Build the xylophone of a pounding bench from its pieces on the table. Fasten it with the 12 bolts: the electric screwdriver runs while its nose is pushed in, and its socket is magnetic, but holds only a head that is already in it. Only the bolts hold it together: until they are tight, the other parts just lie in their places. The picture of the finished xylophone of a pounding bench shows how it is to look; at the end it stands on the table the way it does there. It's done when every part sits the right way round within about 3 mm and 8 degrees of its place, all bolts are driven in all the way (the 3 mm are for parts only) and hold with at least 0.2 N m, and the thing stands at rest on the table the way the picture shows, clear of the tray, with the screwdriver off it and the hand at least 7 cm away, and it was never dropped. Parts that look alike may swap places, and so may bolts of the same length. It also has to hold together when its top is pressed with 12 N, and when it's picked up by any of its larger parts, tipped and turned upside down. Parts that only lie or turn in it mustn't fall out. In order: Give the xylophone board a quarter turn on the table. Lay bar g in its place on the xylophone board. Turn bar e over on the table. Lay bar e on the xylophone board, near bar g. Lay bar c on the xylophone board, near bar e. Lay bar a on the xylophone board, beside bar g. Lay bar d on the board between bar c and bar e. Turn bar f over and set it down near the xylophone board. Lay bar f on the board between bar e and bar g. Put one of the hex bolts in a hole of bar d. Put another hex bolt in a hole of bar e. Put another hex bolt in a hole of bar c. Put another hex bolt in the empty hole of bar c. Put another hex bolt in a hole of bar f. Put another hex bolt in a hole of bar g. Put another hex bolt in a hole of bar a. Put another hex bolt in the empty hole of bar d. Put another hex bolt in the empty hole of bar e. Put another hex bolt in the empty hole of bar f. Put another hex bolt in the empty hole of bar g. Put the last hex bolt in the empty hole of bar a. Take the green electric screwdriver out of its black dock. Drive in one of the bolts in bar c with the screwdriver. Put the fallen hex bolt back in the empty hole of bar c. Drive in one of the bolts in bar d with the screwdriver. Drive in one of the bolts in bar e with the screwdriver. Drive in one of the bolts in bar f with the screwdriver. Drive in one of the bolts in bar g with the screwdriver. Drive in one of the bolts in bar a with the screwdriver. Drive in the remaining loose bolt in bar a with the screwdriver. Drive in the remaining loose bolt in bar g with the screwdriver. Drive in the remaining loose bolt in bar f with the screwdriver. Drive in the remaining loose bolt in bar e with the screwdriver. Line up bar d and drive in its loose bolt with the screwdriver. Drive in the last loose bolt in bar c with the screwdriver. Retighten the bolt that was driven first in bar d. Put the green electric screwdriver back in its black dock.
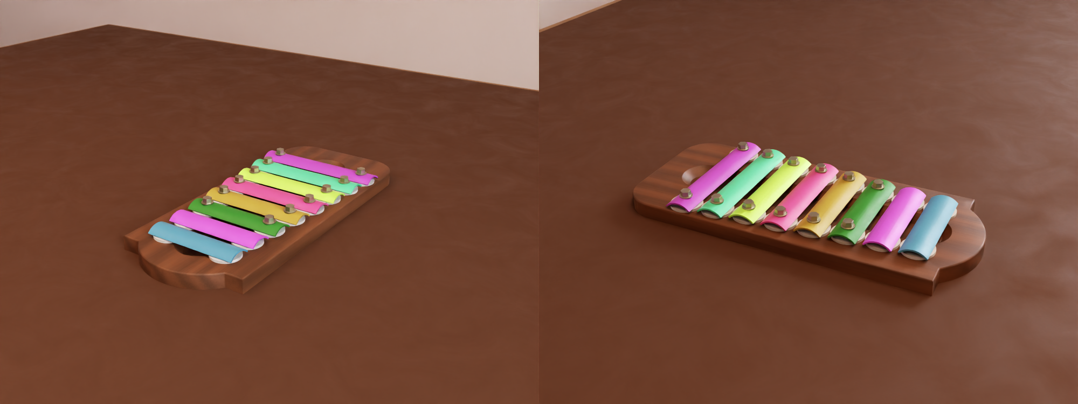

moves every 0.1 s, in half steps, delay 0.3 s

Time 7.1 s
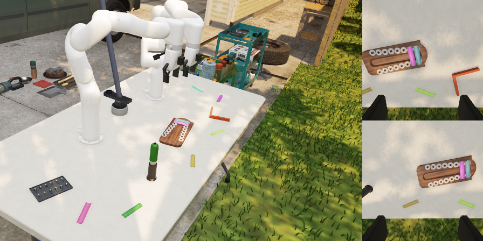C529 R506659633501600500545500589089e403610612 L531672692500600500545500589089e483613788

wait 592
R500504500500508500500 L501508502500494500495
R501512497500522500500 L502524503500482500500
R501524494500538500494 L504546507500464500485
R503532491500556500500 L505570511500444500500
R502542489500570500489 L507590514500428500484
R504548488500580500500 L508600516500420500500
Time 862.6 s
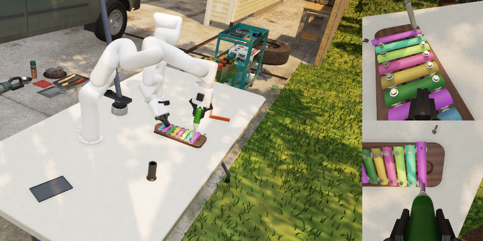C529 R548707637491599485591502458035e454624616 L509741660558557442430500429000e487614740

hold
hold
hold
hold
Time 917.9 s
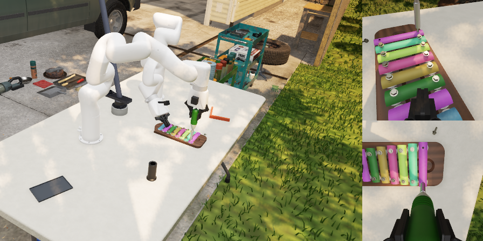C529 R543706630500600501591500458035e442617612 L509741660558557442430500429000e487614740

hold
hold
hold
hold
hold
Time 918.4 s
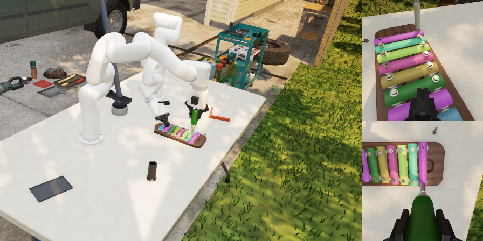C529 R543706630500600501591500458035e442617612 L509741660558557442430500429000e487614740

hold
hold
hold
hold
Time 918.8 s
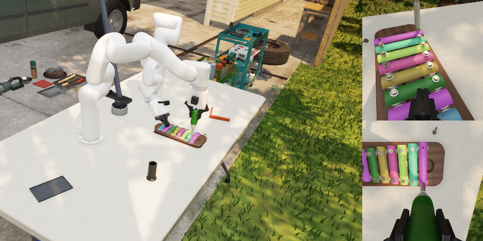C529 R543706630500600501591500458035e442617612 L509741660558557442430500429000e487614740

hold
hold
hold
hold
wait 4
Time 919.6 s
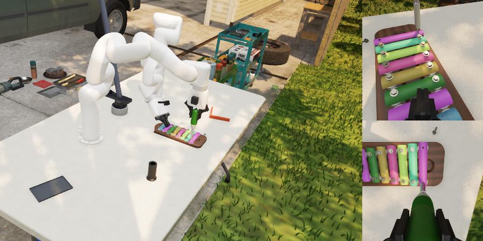C529 R543706630500600501591500458035e442617612 L509741660558557442430500429000e487614740

hold
hold
hold
hold
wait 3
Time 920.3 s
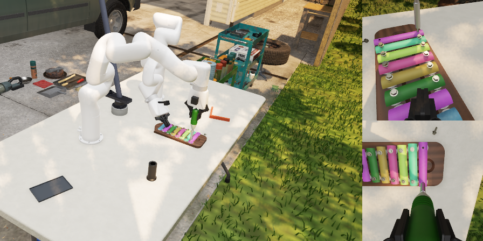C529 R543706630500600501591500458035e442617612 L509741660558557442430500429000e487614740

hold
hold
hold
hold
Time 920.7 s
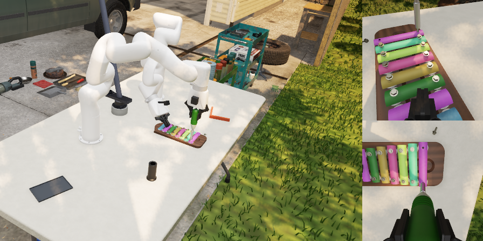C529 R543706630500600501591500458035e442617612 L509741660558557442430500429000e487614740

hold
hold
hold
hold
